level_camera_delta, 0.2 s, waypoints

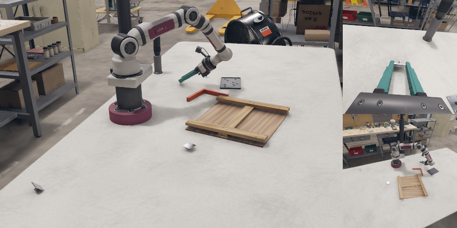R 33 629 1793, -77 55 30, 36 0 93, 32. Camera 1419, -1 41 91, 100 4 0

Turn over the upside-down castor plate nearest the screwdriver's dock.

R503502498495500489498
